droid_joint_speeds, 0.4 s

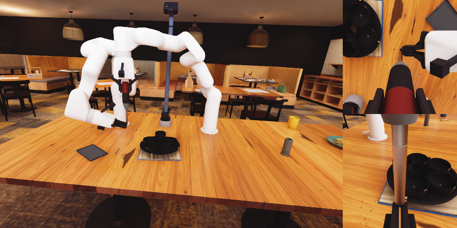R joints 25 18 -39 135 60 95 21, 380 -199 133, -29 90 -34, 95 30 0, 2. L joints 79 33 -36 59 20 96 60, 374 -176 337, -4 1 -100, 20 -98 -2, 37. Camera 1243 126 488, -95 -6 -30, -8 100 4

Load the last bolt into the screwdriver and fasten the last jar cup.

[0.00, 0.00, 0.00, 0.00, 0.00, -0.01, 0.00, 0.81, 0.00, 0.00, 0.00, 0.00, 0.00, 0.00, 0.00, 1.00]
